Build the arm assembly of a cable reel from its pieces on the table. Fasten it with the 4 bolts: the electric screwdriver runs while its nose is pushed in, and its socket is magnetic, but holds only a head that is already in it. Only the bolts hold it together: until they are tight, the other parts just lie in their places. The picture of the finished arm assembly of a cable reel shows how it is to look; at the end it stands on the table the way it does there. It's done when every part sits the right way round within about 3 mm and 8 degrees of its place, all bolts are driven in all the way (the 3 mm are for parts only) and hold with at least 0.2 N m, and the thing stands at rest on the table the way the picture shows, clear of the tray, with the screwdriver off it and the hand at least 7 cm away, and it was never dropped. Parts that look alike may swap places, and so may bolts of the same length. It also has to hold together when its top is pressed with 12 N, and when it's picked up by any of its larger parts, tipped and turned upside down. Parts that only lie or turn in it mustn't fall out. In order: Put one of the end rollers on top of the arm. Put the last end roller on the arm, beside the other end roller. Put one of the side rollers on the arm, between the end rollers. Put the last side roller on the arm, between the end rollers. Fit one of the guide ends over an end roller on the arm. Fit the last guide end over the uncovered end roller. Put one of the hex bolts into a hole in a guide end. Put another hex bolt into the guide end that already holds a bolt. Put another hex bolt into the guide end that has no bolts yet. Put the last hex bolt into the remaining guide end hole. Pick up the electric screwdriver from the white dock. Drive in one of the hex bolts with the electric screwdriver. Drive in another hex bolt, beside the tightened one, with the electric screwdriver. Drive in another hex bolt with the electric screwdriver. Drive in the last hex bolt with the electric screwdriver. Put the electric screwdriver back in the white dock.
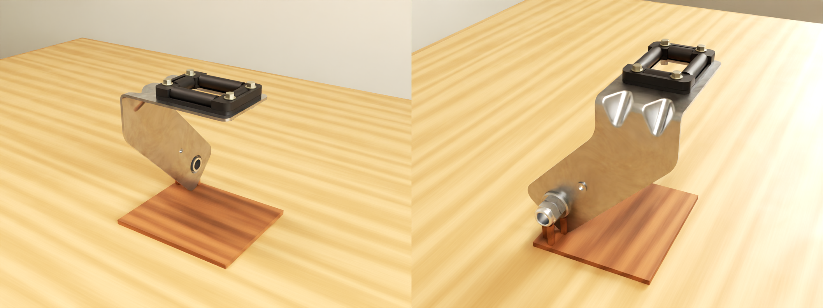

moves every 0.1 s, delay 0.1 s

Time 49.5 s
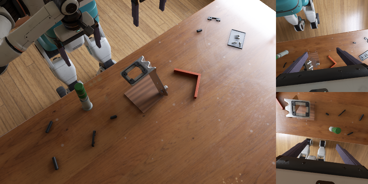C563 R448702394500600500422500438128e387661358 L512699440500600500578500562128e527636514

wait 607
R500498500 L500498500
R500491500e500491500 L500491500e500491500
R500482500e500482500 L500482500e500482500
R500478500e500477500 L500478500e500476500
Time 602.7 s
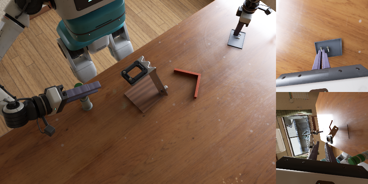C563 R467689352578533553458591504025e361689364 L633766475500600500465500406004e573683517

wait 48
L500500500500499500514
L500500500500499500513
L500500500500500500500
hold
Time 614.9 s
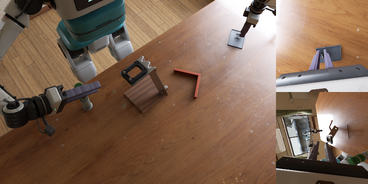C563 R467689352578533553458591504025e361689364 L640764472500600501465501406017e575685507

L500502500500500500500
L500500500500500500504
L500500500500500500496
hold
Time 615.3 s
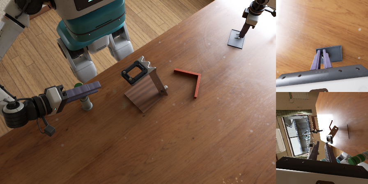C563 R467689352578533553458591504025e361689364 L640766472501600501465501406011e575685507

hold
L500499500500500500504
hold
hold
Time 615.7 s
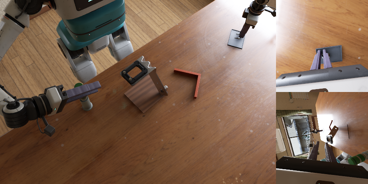C563 R467689352578533553458591504025e361689364 L640766473501600501465501406011e575685507

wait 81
L500499500
L500495500500501500500
L499489498498503501500
L497483496496506503500
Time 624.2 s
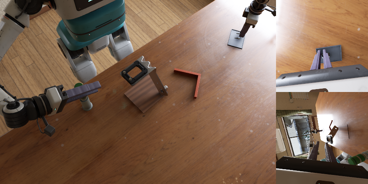C563 R467689352578533553458591504025e361689364 L640764472500600500464500407011e575685508

L490479493494509505500
L480478488493512506500
L471478483491515506500
L464479478490516507500
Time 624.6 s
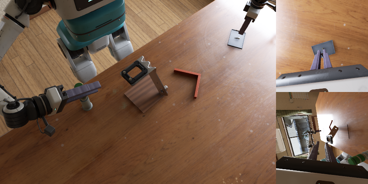C563 R467689352578533553458591504025e361689364 L634755468493599491450489414011e575682511

L460480475489516507500
L459482473488515506500
L459483473488515505500
L459483473487515505500
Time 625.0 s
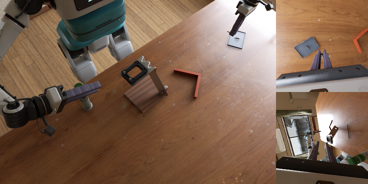C563 R467689352578533553458591504025e361689364 L617747457482596478433472431011e573678520

L459483473487515505500
L459481473486515504500
L458480473486514503500
L458479474486514503500
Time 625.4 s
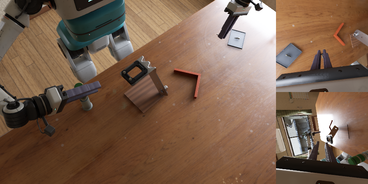C563 R467689352578533553458591504025e361689364 L599739445470589465422457455011e571675526

L458480474485514503500
L459481474485513502500
L460481475485512501500
L459481475484512501500
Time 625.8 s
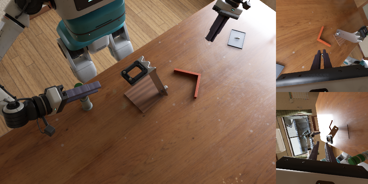C563 R467689352578533553458591504025e361689364 L581730434460579454416448482011e570672529

L459481475483512501500
L461481475483511500500
L461480475483511499500
L460480475483510499500
